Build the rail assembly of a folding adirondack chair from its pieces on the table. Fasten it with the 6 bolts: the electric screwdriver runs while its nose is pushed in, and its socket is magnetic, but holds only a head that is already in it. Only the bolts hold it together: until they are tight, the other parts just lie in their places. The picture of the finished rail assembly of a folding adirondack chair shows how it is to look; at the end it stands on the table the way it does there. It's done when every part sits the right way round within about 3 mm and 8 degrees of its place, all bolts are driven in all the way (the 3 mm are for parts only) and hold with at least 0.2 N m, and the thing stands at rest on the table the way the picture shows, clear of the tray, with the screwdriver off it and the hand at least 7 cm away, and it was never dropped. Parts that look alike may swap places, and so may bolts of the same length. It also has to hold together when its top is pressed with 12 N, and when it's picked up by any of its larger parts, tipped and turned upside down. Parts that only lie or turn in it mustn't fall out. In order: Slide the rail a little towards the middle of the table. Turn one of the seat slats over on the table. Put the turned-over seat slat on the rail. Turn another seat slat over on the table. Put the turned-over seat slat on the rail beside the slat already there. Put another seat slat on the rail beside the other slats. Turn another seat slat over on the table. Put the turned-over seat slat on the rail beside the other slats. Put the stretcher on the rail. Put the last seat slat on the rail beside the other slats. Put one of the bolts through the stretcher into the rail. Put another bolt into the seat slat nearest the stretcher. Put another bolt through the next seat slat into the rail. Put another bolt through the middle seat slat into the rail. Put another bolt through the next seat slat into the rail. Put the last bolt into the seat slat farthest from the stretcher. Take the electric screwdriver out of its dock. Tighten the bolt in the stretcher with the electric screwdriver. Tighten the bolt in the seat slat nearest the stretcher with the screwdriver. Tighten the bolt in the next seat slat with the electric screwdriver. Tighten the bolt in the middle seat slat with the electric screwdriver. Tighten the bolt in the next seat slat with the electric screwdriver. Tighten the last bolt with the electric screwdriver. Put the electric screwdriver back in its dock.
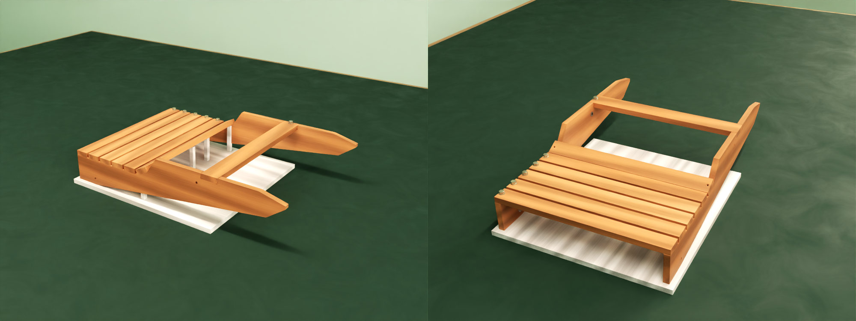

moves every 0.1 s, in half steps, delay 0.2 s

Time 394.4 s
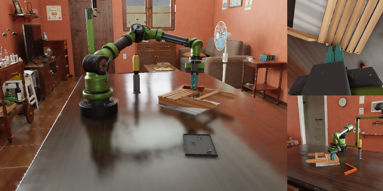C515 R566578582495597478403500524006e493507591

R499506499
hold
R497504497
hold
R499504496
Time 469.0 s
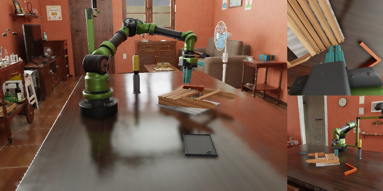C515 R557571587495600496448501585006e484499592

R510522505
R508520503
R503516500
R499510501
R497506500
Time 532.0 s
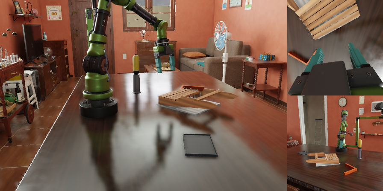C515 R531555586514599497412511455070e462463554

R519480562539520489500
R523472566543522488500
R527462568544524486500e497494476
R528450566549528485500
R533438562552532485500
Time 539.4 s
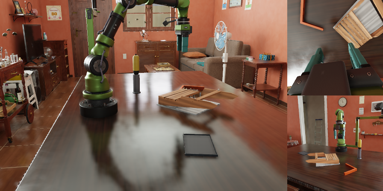C515 R549528593501600500521500402070e481470553

R430486551503468497500
R426492546503468497500
R423494544503468497500
R423496541504466496500
R426500535504466496500
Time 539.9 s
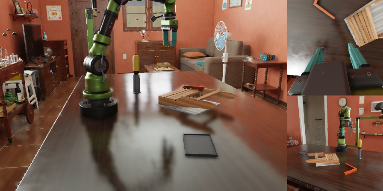C515 R531523606503600503547502412070e471465552

R425502531503468497500
R422506528503466497500
R423510522504466496500
R423512519503468494500
R426516517502470496500
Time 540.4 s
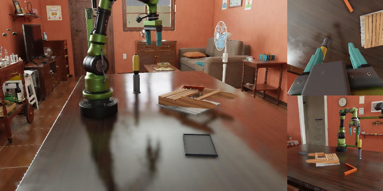C515 R511524615505600508573502432070e461462547

R433524513502470496500
R447530511502476496500
R463534507501482499500
R477532502501490499500
R490526501
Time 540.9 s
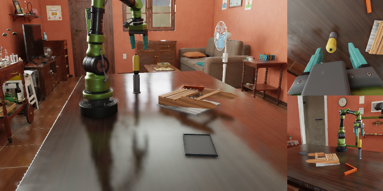C515 R493530619507599511588500453070e455461543

R497516500500498500500
hold
hold
hold
hold
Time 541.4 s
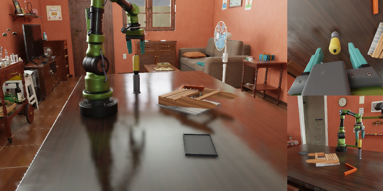C515 R491535619507599512590499456070e455461543

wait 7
R500504500
R499512501
R497522503
R496536501501500501500
R494550500
R497556500
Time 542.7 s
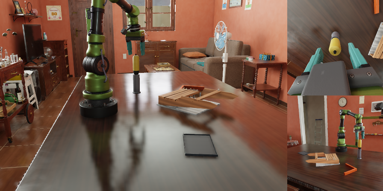C515 R491539619506599512590500456070e456461544

R499556501499500501500
R500548500
R500538500
R500522500
R499512499
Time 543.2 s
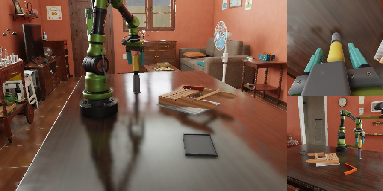C515 R490553619505599512590501456070e459462548

hold
hold
R501500501500500500460
R501500501500500500460
R500500500500500500460
hold
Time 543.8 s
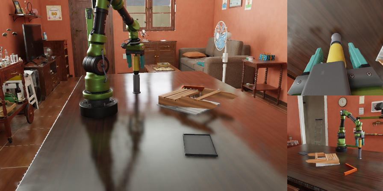C515 R490555619505599512590501456070e460462549

R500500500500500500460
R500500500500500500460
R499500501500500500490
R499500501501500501490
R499500501501500501490
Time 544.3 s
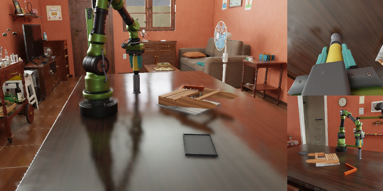C515 R490555619506599512590500456037e460462549

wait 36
R499498501
R499494501
R499482501
R500470500
R501452499
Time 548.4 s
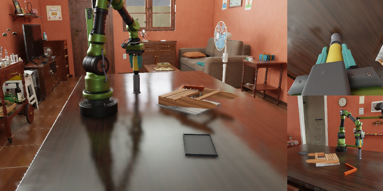C515 R490554619505599512590501456037e459462548

R500436500
R500424500
R501416501
R504420499
R506432495
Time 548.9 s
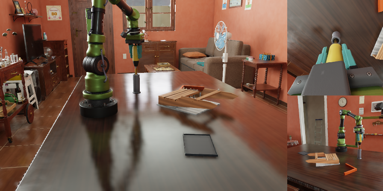C515 R490536619505599512590501456037e455461544

R516454488
R529472479
R549484468500504500500
R568488459500508500500
R578488452500512500500
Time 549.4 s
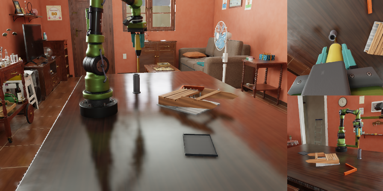C515 R497525615505599512589501455037e454460541

R580484451499514499500
R583484451499516499500
R587486450500518500500
R588488448499520501500
R587490447499520499500
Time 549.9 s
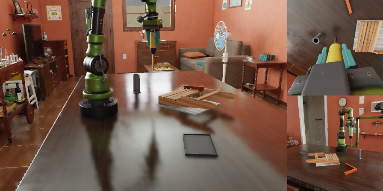C515 R519522601506599511582501443037e458461542

R588492448499520499500
R588492448500520500500
R590494447500520500500
R590496447499522499500
R590498447499520499500
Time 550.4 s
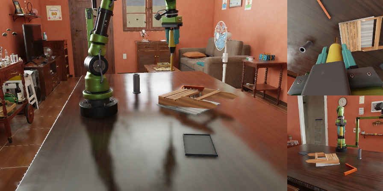C515 R543520587508599509570501428037e470464545

R588498448499520499500
R587500447501520499500
R587504447501520499500
R586506445500520497500
R584508450500520497500
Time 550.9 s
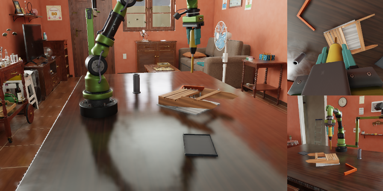C515 R568520572510599507555500416037e487471547

R583510451499520499500
R580514454499518499500
R568522462500514497500
R554530470501510499500
R533532483501508499500
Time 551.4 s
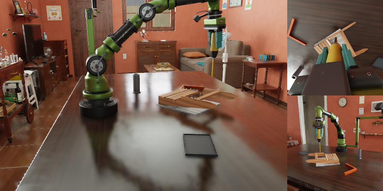C515 R589525559512599504539499408037e508488546

R517534489
R506526497
R501518499
R500506500
hold
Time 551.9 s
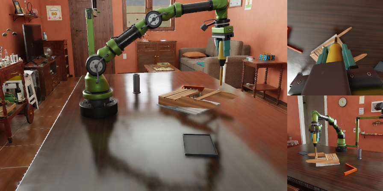C515 R594533557512599505536500407037e511491544

R500498500
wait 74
R496500498
R493504498
R493508498
R493510498
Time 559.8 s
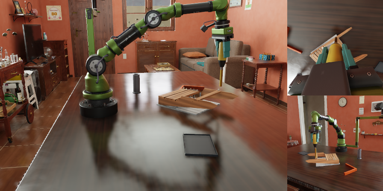C515 R593534556512599505536500407037e510490544

R493508498
R497508500
R500504500
R500502500
R500500500
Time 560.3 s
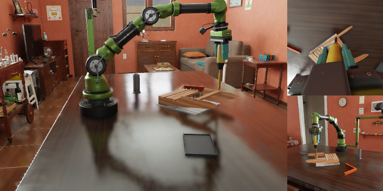C515 R592537556512599505536500407037e508488544

hold
hold
hold
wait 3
R499500499
hold
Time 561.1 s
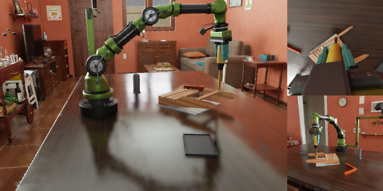C515 R592537556512599505536500407037e508488544

R497500497
hold
R499500496
hold
hold
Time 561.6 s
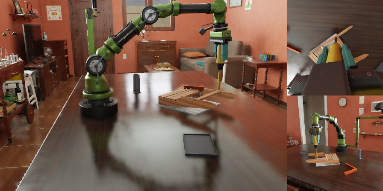C515 R592537556512599505536500407037e507487544

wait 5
R499500499
hold
R497500497
hold
hold
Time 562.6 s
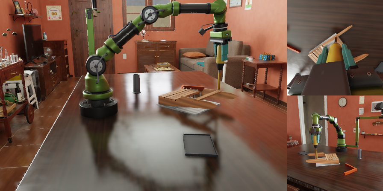C515 R591537555512599505536500407037e507487543

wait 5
R500498500
R501498501
hold
R503498503
hold
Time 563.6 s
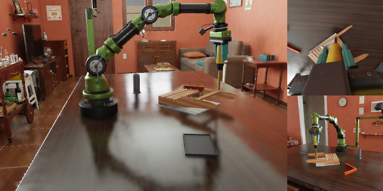C515 R591537555512599505536500407037e507487543

hold
hold
hold
hold
hold
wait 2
